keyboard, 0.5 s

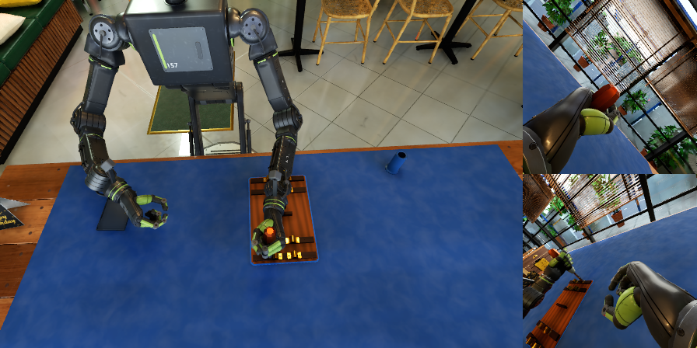R -287 699 311, 90 42 11, 11 1 -99, 2, tips 17 34 106, 19 59 108, 6 43 74, -10 40 66, -21 39 59. L -43 642 174, -74 -6 -67, -67 12 73, 0, tips 35 -64 102, 20 -37 68, 6 -36 68, -9 -32 64, -22 -30 62. Base. Camera 824, -2 85 53, 100 2 0

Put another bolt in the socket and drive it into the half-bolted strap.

L> a1 s1
